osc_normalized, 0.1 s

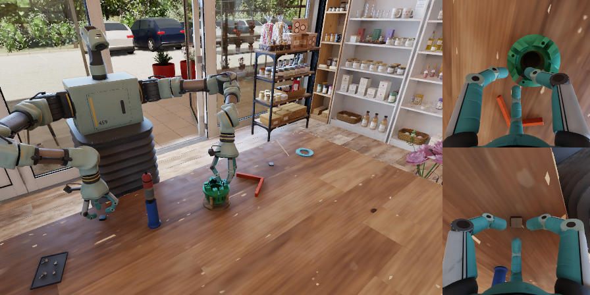R 356 -168 789, 0 -1 -100, -50 86 -1, 37, tips 0 -26 132, 23 14 132, -23 14 132. L 558 272 872, 24 -24 -94, -73 -68 -2, 34, tips 0 25 147, 22 -12 146, -22 -13 146. Base. Camera 1252 -254 1460, -72 52 -46, 59 81 -1

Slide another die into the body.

[0.000, 0.000, 0.000, 0.000, 0.000, 0.000, 0.48, 0.000, 0.000, 0.000, 0.000, 0.000, 0.000, 0.000, 0.000, 0.000, -0.019, -0.013, 0.041, 0.000, 0.000, 0.000, 0.52, 0.000, 0.000, 0.000, 0.000, 0.000, 0.000, 0.000, 0.000, 0.000, 0.000, 0.000, 0.000]
